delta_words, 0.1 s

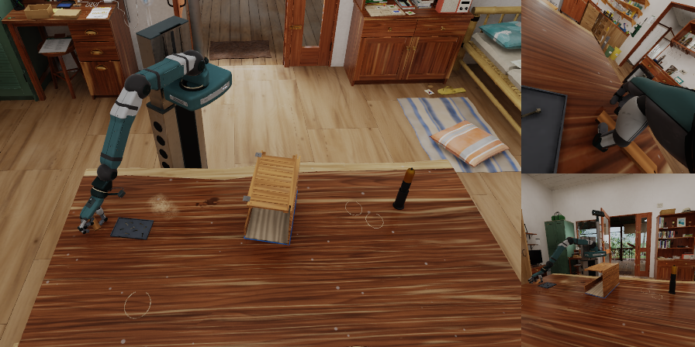R -652 1277 1016, -1 98 -20, -59 -17 -79, 28, tips 16 17 107, 16 77 108, 6 43 74. Base. Camera 1282, 1 69 73, 100 -1 0

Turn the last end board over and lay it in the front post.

R left 9 down 1 away 16 tipaway 1 cw 4 tipright 3 open 1t499500500i500500500m500500500 B500500500
